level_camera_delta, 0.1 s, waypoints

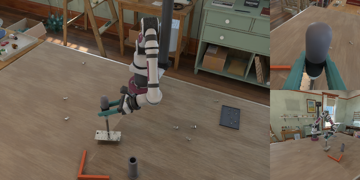R -148 763 722, -90 43 12, 13 0 99, 34. Camera 1718, -1 67 75, 100 1 0

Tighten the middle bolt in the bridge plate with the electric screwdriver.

R500500500499500500466
